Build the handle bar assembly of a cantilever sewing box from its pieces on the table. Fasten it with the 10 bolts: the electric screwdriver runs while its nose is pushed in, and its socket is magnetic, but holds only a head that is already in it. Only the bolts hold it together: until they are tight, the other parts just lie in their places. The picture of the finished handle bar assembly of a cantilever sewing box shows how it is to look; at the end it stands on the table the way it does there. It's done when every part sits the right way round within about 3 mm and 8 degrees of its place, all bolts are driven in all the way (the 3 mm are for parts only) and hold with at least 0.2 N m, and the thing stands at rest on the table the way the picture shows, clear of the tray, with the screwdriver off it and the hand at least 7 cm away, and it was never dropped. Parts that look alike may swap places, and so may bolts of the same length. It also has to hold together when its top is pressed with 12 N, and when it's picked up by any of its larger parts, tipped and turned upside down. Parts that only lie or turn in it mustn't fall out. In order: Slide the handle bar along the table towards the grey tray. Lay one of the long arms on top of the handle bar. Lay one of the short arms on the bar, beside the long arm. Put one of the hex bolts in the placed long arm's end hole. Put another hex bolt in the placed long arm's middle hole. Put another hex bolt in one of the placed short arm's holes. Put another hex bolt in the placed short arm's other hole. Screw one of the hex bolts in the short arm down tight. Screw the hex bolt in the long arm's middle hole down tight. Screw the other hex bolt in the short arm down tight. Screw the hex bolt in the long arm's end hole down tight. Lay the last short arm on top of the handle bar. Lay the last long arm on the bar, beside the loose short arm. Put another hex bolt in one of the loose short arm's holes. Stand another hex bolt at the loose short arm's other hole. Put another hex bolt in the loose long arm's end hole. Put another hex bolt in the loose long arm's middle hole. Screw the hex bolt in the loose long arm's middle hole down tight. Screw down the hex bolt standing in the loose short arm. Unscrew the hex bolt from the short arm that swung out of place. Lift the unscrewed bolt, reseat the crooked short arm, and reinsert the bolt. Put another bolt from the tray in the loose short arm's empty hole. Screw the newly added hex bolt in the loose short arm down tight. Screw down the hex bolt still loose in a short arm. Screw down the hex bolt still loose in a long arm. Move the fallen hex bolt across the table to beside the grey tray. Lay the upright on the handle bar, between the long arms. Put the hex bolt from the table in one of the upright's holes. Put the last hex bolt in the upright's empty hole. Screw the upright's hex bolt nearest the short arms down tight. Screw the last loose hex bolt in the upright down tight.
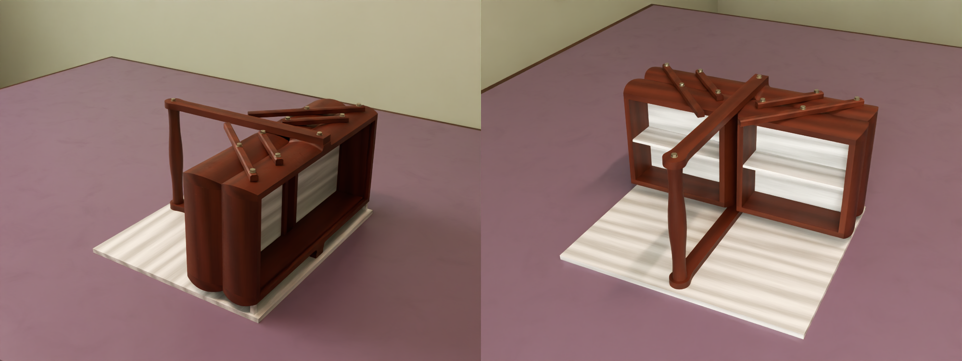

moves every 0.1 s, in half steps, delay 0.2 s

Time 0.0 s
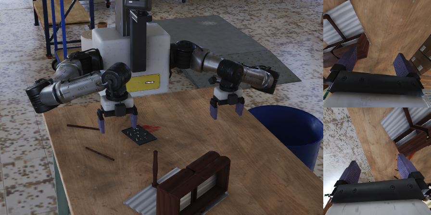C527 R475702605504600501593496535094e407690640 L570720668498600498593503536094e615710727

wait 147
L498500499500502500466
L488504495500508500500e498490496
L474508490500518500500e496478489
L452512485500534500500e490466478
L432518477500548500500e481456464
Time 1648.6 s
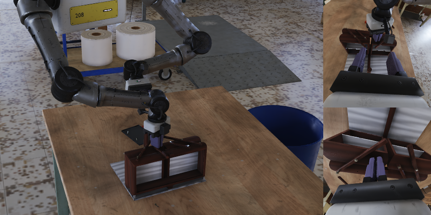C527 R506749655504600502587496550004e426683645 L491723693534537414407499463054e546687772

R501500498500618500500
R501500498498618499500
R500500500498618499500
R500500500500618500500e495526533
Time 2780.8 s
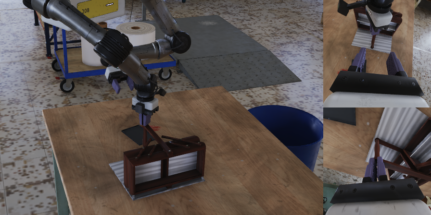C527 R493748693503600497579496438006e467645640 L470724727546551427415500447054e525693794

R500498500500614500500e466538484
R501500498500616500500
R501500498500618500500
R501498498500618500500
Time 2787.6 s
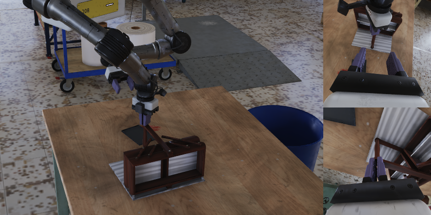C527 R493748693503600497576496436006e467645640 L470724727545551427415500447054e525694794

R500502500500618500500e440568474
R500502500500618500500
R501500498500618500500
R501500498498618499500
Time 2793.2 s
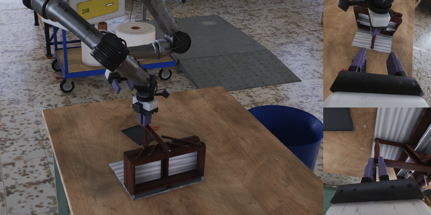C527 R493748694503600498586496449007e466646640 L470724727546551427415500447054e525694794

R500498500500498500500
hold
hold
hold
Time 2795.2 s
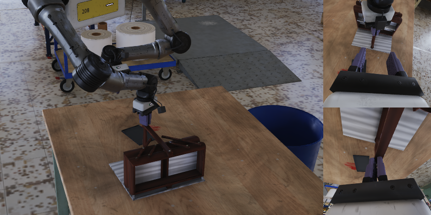C527 R490748695496600499423496436006e447668635 L470724727545552427415500447054e525694794

R501500498500614500500
R501500498500616500500
R501500498498616499500
R503500497498616499500
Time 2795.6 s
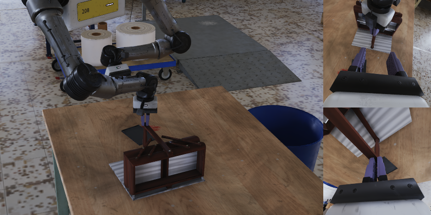C527 R491748697496600502404496528006e439677638 L470724727545552427415500447054e525693794

R503500497500616500500
R501500498500616500500e465538528
R501500498498616499500
R500500497498616499500
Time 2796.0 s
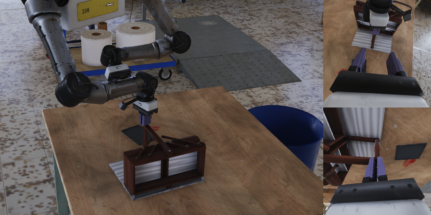C527 R492748697499600504460496592006e430686644 L470724727545552427415500447054e525693794

R500502497500616500500
R501502498500616500500
R501502498498614499500e470534546
R501502498498616499500
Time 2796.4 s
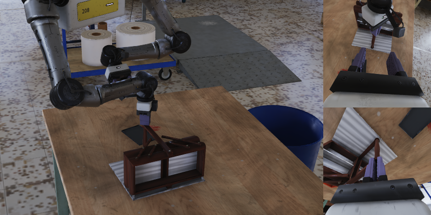C527 R494748696502600504535496594006e422695653 L470724727545552427415500447054e525693794

R501500498500616500500
R500502497500616500500
R501502498498614499500e476526564
R501502498498616499500
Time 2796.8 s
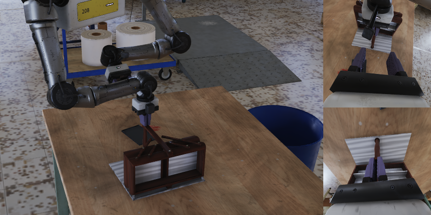C527 R494748695504600501597496523006e416702666 L470724727545552427415500447054e525693794

R500502497500586500514
R500500497500500500504
R500498497498420499500e518482444
R501498498498388499500
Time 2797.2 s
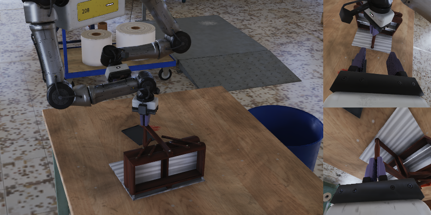C527 R494748694504600499600496493015e413705675 L470724727546552427415500447054e525693794

R502498501500384500500
R500498506502382501500
R500498503502382501500e533464436
R500500500502384501500
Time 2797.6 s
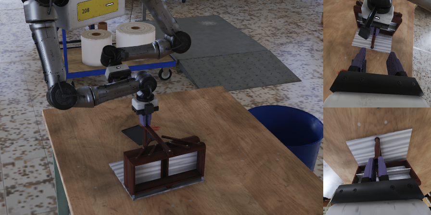C527 R494748695504600502577496564010e418700660 L470724727545551427415500447054e525693794

R501500498500386500500
R500500500500386500500
R500500500502384501500
R500498500502384501500e540456458
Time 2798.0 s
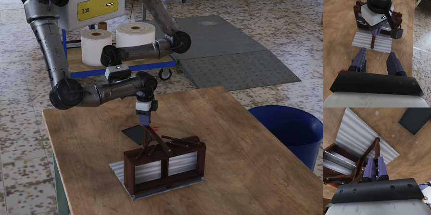C527 R493748697501600504490496599010e426692649 L470724727545551427415500447054e525693794

R500498500500386500500
R500500500500386500500
R502500501502384501500
R502498501502386501500
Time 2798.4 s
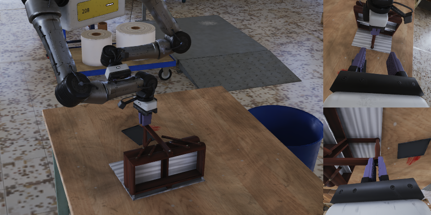C527 R491748697497600503417496556010e434682641 L470724727545551427415500447054e525693794

R501498498500386500500
R500500500500384500500e543452482
R500500500500384500500
R502498501500386500500
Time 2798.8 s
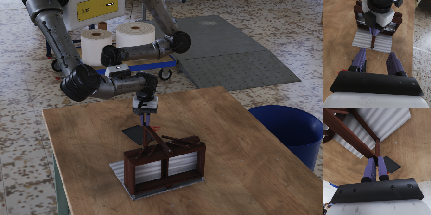C527 R490748696496600500404496473010e442673636 L470724727545551427415500447054e525693794

R500498500500386500500
R500500500500384500500
R500500500502384501500
R500500500502386501500
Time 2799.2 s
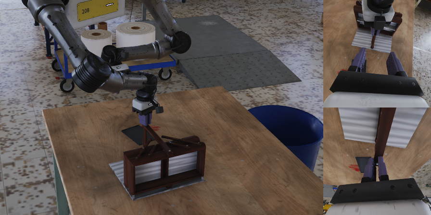C527 R491748694498600497458496409010e451663635 L470724726546551427415500447054e525694794

R501500498500386500500
R500502500500386500500e543452514
R500502500500384500490
R500500500500384500500
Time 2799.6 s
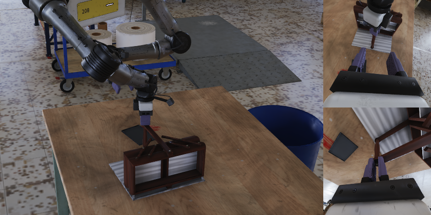C527 R492748693501600496532496405010e460653637 L470724726546551427415500447054e525693794

R500500500500398500500
R500500500500444500500
R500500500500482500500
hold
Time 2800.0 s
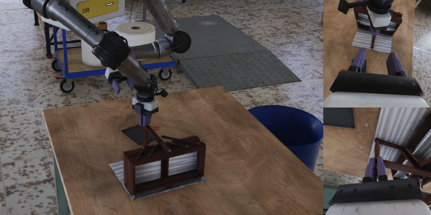C527 R493748694503600498584496447006e466646640 L470724727546551427415500447054e525693794

hold
hold
hold
hold
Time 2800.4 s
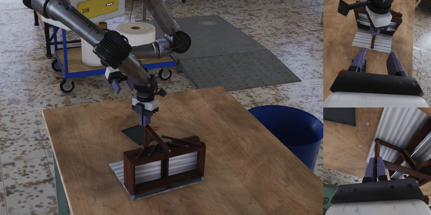C527 R493748694503600498585496448006e467646640 L470724727545551427415500447054e525693794

hold
hold
hold
hold
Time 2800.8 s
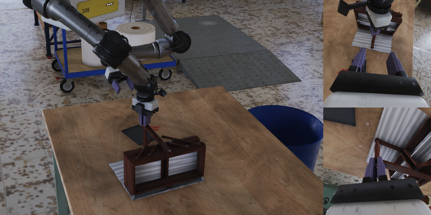C527 R493748694503600498585496448006e466646640 L470724727545551427415500447054e525693794

hold
hold
hold
hold
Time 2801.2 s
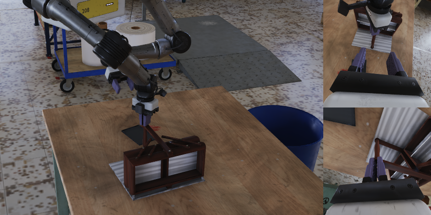C527 R493748694503600498585496448006e466646640 L470724727546551427415500447054e525693794

hold
hold
hold
hold
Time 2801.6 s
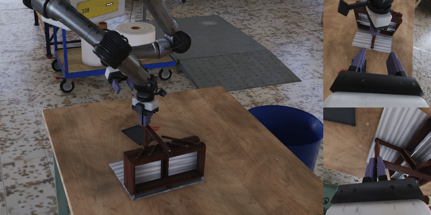C527 R493748694503600498585496448006e466646640 L470724727545551427415500447054e525693794

hold
hold
hold
hold
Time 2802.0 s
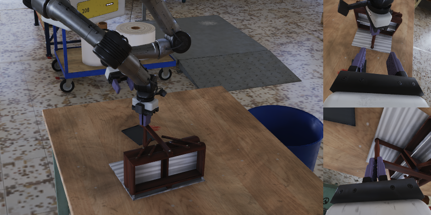C527 R493748694503600498585496448006e466646640 L470724727545551427415500447054e525693794

hold
hold
hold
hold
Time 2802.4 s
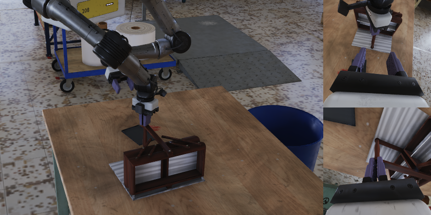C527 R493748694503600498585496448006e466646640 L470724727545551427415500447054e525693794

hold
hold
hold
hold
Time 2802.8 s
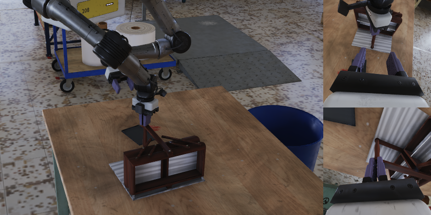C527 R493748694503600498585496448006e466646640 L470724727545551427415500447054e525693794

hold
hold
hold
hold
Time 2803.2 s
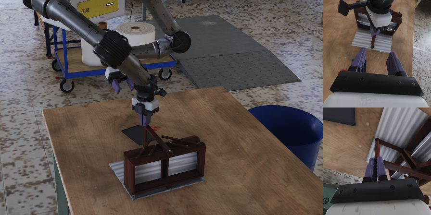C527 R493748694503600498585496448006e466646640 L470724727545551427415500447054e525693794

hold
hold
hold
hold
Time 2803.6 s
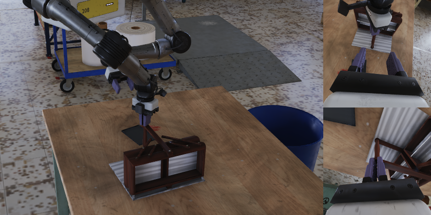C527 R493748694503600498585496448006e466646640 L470724727545551427415500447054e525693794

hold
hold
hold
hold
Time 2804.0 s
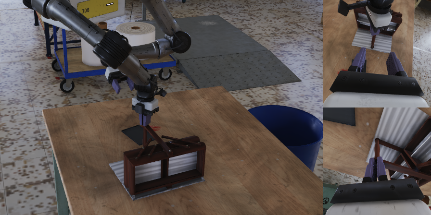C527 R493748694503600498585496448006e466646640 L470724727545551427415500447054e525693794

hold
hold
hold
hold
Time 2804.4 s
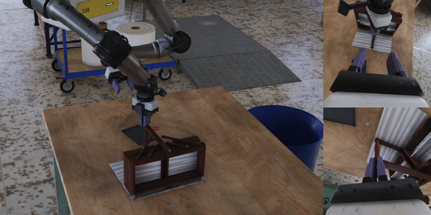C527 R493748694503600498585496448006e466646640 L470724727545551427415500447054e525693794

hold
R500500500500518500500
R500500500500564500500
R500500500500604500500
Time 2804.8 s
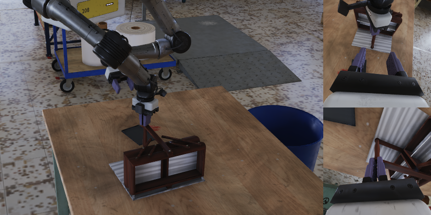C527 R493748693503600497578496438006e466647640 L470724727546551427415500447054e525693794

R500500500500618500500
R500500500500618500500
R500500500500618500500
R500498500500620500500
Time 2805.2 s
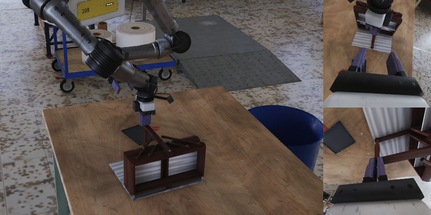C527 R491748693500600496514496401006e458656636 L470724727545552427415500447054e525693794

R500498500500620500500
R500500500500618500500
R500500500500618500500
R500498500500620500500e463542505
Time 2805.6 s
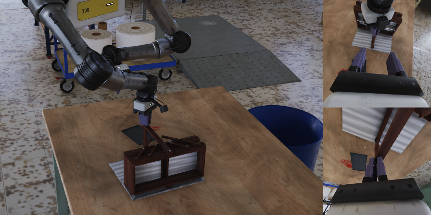C527 R490748695497600498424496435006e448666635 L470724727545552427415500447054e525693794

R500500500500620500500
R500500500500618500500
R500500500500618500500
R500500500500620500500
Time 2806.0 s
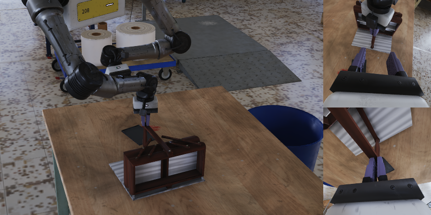C527 R491748697496600502402496519006e440676637 L470724727545552427415500447054e525694794

R501498498500620500500
R501498498500618500500
R501500498500618500500e465538531
R501500498498620499500
